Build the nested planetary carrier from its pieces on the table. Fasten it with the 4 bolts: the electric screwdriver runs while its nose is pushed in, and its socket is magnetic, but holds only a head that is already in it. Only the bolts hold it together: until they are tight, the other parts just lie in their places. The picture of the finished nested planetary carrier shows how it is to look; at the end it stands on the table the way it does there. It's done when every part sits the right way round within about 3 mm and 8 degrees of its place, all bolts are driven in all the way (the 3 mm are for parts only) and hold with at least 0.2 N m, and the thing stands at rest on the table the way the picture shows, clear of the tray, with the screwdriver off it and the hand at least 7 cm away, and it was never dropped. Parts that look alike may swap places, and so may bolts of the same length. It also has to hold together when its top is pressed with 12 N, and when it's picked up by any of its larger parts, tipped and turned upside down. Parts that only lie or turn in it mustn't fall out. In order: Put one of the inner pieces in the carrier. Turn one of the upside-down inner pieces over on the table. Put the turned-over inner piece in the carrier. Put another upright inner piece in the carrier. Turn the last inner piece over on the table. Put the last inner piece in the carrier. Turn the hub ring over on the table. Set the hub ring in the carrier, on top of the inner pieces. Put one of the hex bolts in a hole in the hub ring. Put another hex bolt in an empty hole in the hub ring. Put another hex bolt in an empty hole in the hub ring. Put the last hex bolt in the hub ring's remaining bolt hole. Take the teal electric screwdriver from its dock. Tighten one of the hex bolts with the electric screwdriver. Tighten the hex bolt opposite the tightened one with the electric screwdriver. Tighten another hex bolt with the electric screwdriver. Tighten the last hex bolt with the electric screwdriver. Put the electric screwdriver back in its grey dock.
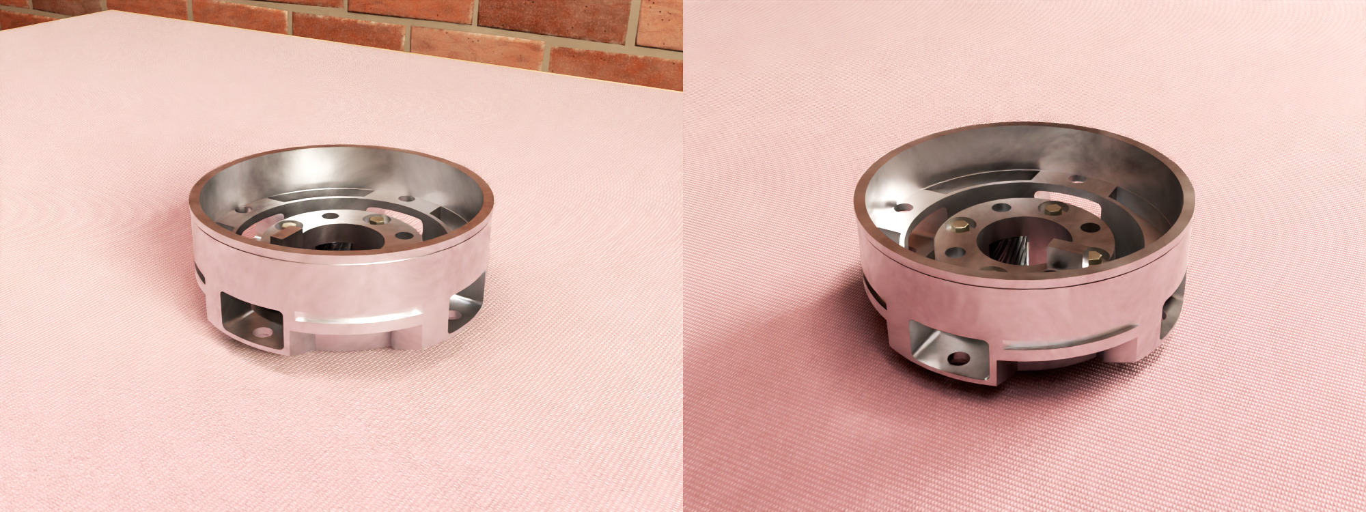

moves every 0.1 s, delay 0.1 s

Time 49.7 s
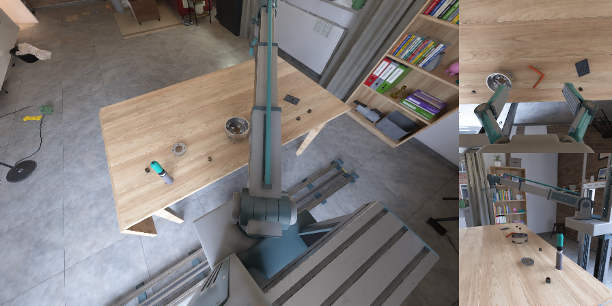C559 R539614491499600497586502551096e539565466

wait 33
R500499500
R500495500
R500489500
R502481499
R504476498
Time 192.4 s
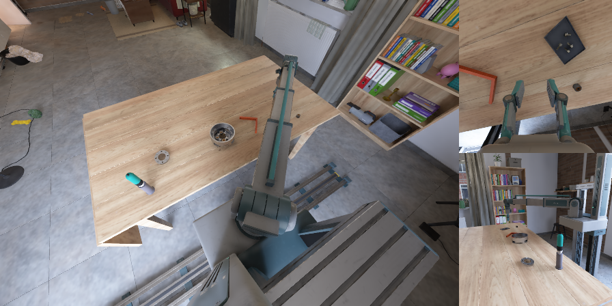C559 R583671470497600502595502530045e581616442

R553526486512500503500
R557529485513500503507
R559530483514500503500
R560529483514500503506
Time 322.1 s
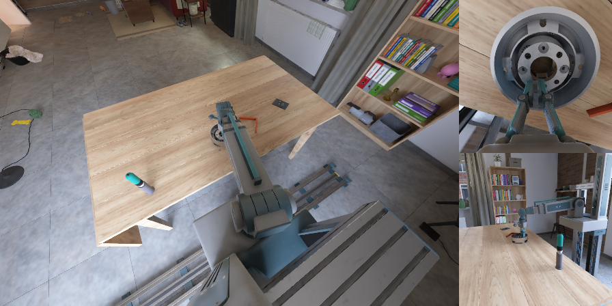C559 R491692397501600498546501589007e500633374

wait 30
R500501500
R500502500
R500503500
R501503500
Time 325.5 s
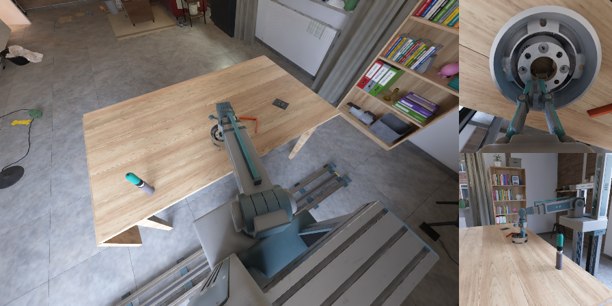C559 R491692397501600498546501589007e500634374

R501503500
hold
R500502500
R500502500
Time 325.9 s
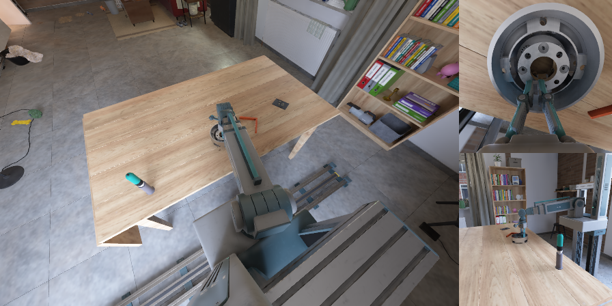C559 R491693397501600498546501589007e500634374

R500502500
R500502500
R500502500
R500502500
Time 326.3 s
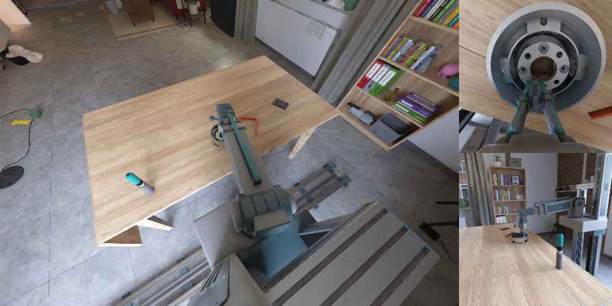C559 R491694397501600498546501589007e500635374

R500503500
hold
R500503500
R500500500
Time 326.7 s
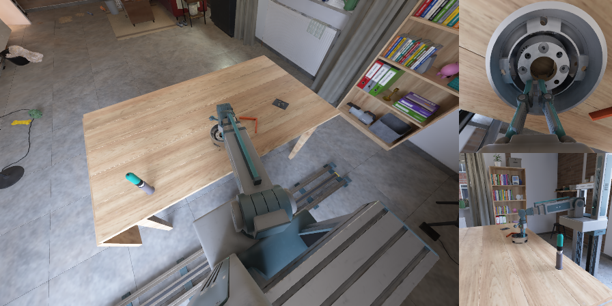C559 R491694397500600498546501589007e500635374

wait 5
R500500500500500500515
R500500500500500500511
hold
hold
hold
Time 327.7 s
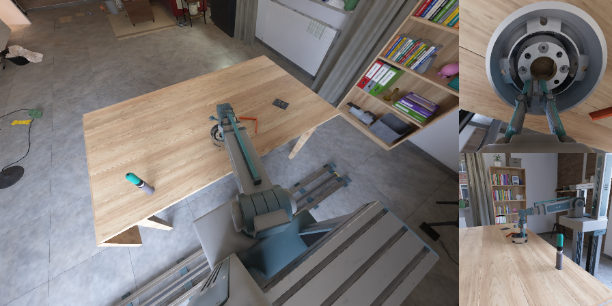C559 R491694397500600498546502589018e500635374

hold
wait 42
R500498500
R501494500
R501485500
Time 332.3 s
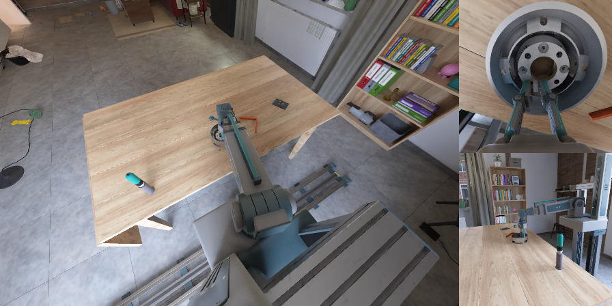C559 R491694397500600498546501589018e500635374

R501474500
R503466502500500500504
R508463505499500499500
R516467512499500498505
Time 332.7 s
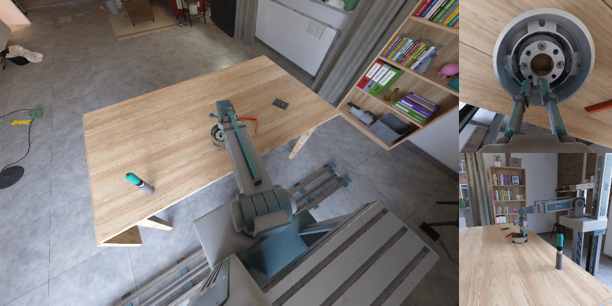C559 R491686398500600498546501589018e501627374

R526477522498500497500
R536488531498500497505
R545496537497500496500
R550500541497500496503
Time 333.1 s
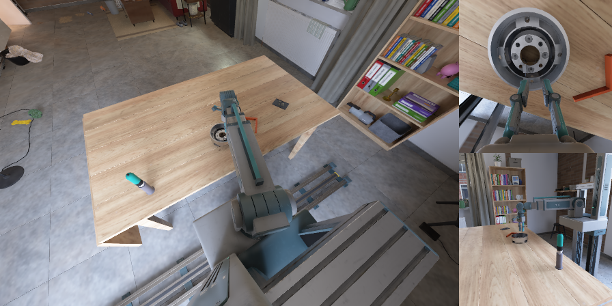C559 R500679405503600496546502589028e507623384

R552502543497500495500
R552503544498500495504
R553503545498500495500
R553503544498500495503
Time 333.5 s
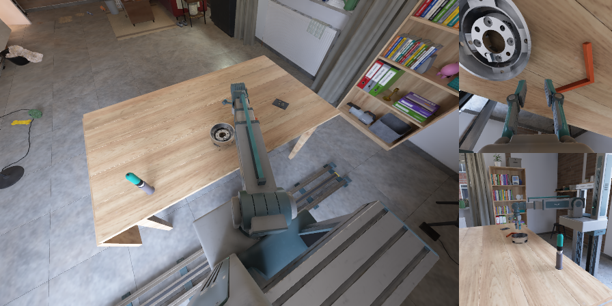C559 R516679419508599493546502589036e518623399

R554502543497500495500
R553503542497500495504
R553503542497500495500
R553503543498500495503
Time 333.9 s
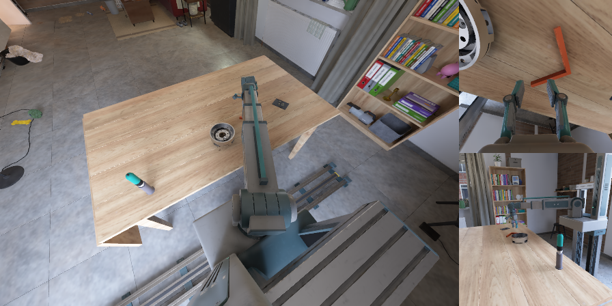C559 R533680433513599490546503588045e530625415

R553502543498500495500
R554501544498500494504
R555501544498500495500
R555502544498500495503
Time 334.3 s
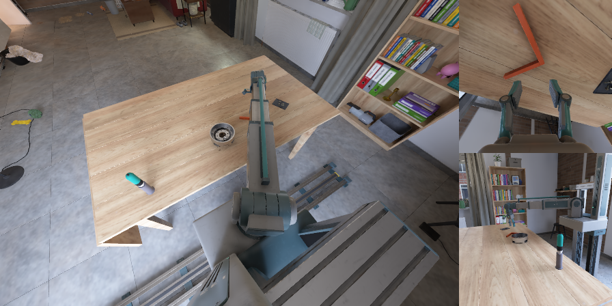C559 R549681447518598487547503588054e542626431

R555502544497500495500
R554503544497500495504
R554502544497500495500
R554502543498500495503
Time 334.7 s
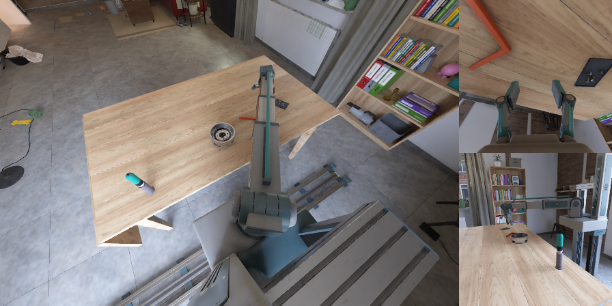C559 R567682461523596484547503588063e555627447

R554502542498500495500
R553501542498500495504
R553501543497500495500
R549501542498500495500
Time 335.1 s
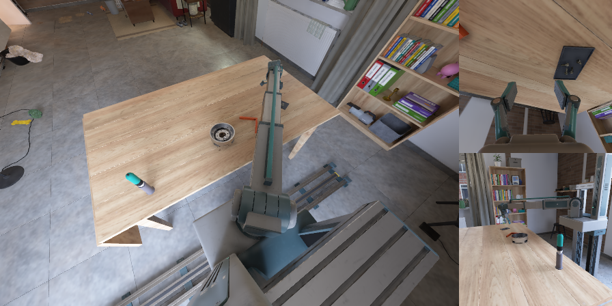C559 R584683475528594482547503588072e568628462

R544502538498500495503
R536502530
R526501522499500497500
R517500514
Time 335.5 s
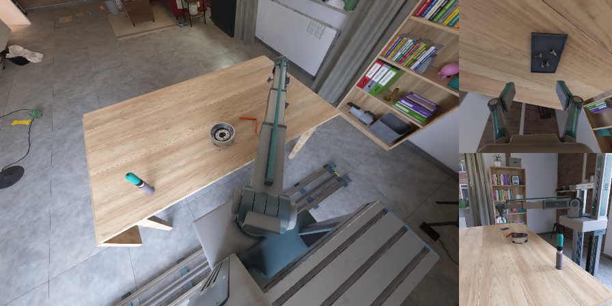C559 R596683486532593480547503588076e575630473

R509500507
R504500503
hold
hold
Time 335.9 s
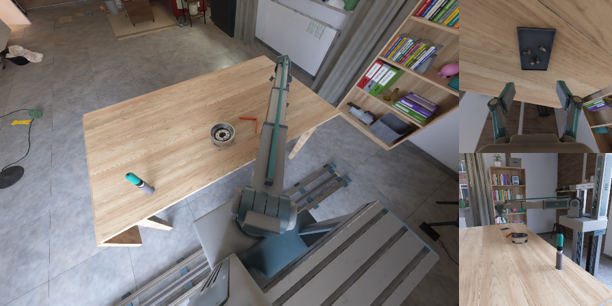C559 R600683489533592479547503588076e579630476

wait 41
R500496500
R500491501
R500482501500499500500
R500475501500499499497
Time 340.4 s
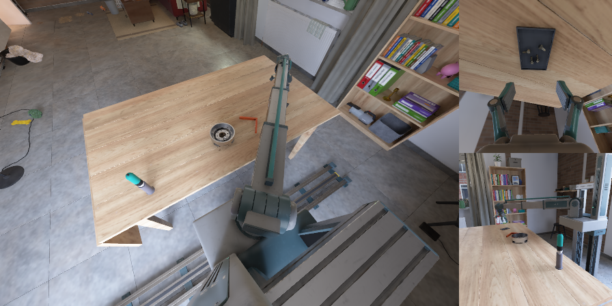C559 R600682489533592479547503588076e579628477

R499476500500497498500
R499481500501495496491
R498493501501491494500
R497503503502488491493
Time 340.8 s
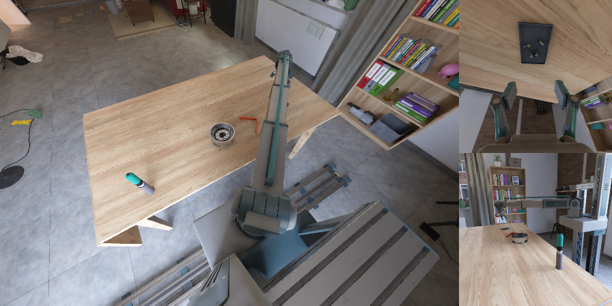C559 R600675490536591481544501590066e576623475

R496512504502485488500
R496516505502483486493
R496519505501482485500
R496520505500481484493
